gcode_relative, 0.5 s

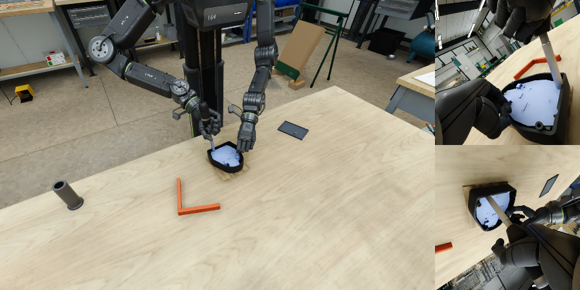R 481 -260 148, 94 -29 -17, 19 87 -46, 0, tips 38 48 87, 17 32 61, 5 32 60, -9 37 50, -19 33 46. L 502 -167 44, 18 -33 -93, -75 56 -35, 0, tips 11 -42 87, 17 -41 91, 5 -36 62, -8 -34 55, -18 -33 50. Base. Camera 947 -495 617, -63 34 -70, 49 87 -1

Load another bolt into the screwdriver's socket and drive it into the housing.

T1 G91 G1 X4.6 Y3.3 Z-1.9 A-1.8 B2.1 C-0.1 S0.0
T1 M100 (thumb) 0.0 0.4 -0.9
T1 M100 (little) 0.5 0.9 0.0
T2 M100 (thumb) -0.1 0.9 0.2
